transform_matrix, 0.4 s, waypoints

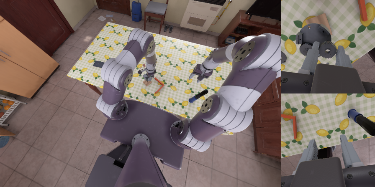R 460 -225 292, 1 0 -100, -8 -100 0, 50. L 446 104 145, 1 0 -100, -86 -51 0, 38. Base. Camera -4 18 884, 35 13 -93, 35 -94 0
right matrix: 0.996 -0.084 0.012 0.460 -0.084 -0.996 -0.003 -0.225 0.012 0.002 -1.000 0.292; gripper: 0.050
left matrix: 0.506 -0.863 0.007 0.446 -0.863 -0.506 -0.003 0.104 0.006 -0.004 -1.000 0.145; gripper: 0.038
base: 0.000 0.000 0.000

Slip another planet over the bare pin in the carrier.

right matrix: 0.996 -0.084 0.012 0.461 -0.084 -0.996 -0.004 -0.225 0.012 0.003 -1.000 0.292
left matrix: 0.501 -0.865 0.013 0.446 -0.865 -0.501 -0.007 0.102 0.013 -0.008 -1.000 0.137; gripper: 0.027
